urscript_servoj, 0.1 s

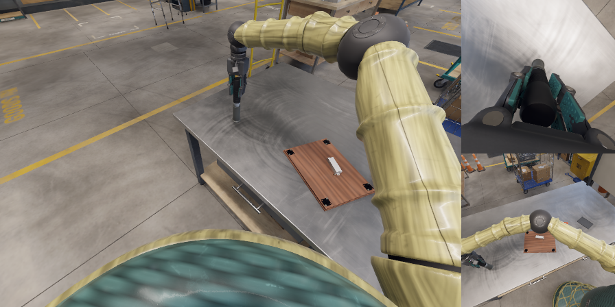R joints 108 -1 57 56 -54 -76 -119, 910 134 179, -3 0 -100, 27 96 -1, 34. Torso joints 581. Camera 126 14 665, 63 12 -77, 19 -98 0
servoj([1.8869, -0.0126, 0.9983, 0.9705, -0.9505, -1.3318, -2.0697])
rq_move(177)
set_torso([0.581])

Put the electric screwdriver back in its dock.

servoj([1.8854, -0.0131, 0.9986, 0.9688, -0.9504, -1.3338, -2.0752])
rq_move(255)
